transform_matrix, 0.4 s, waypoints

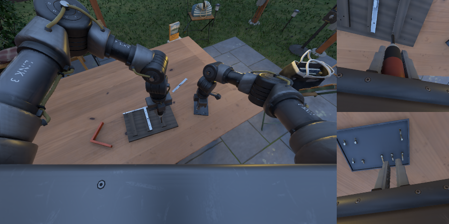R 567 -194 43, -1 0 -100, -100 2 1, 13. L 449 42 177, 0 0 -100, 34 -94 0, 32. Base. Head 0 60. Camera 118 1 751, 50 0 -87, 0 -100 0
right matrix: -0.023 -1.000 -0.006 0.567 -1.000 0.023 0.004 -0.194 -0.004 0.006 -1.000 0.043; gripper: 0.013
left matrix: 0.941 0.339 -0.002 0.449 0.339 -0.941 -0.002 0.042 -0.003 0.001 -1.000 0.177; gripper: 0.032
base: 0.000 0.000 0.000
head: -0.001 1.048

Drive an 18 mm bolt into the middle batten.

right matrix: -0.019 -1.000 -0.003 0.566 -1.000 0.019 0.004 -0.194 -0.004 0.003 -1.000 0.039
left matrix: 0.938 0.348 -0.002 0.448 0.348 -0.938 -0.002 0.040 -0.002 0.001 -1.000 0.179; gripper: 0.010
head: 0.001 1.046
